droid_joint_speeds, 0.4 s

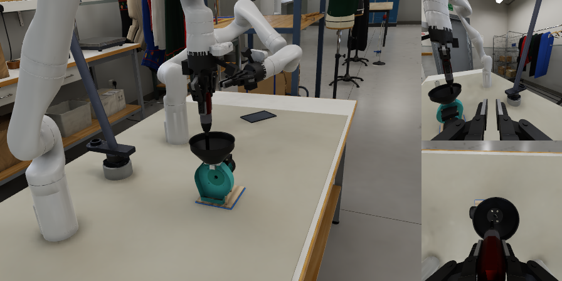R joints 7 26 -53 84 21 80 -59, 387 -41 306, 0 1 -100, 3 -100 -1, 30. L joints -57 64 -62 102 -18 86 120, 334 241 290, -50 -86 -12, -86 51 0, 14. Camera 821 -890 605, -41 82 -39, 90 42 -6

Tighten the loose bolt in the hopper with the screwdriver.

[0.00, 0.00, 0.00, 0.02, 0.00, -0.02, 0.00, 1.00, 0.00, 0.00, 0.00, 0.00, 0.00, 0.00, 0.00, 0.84]
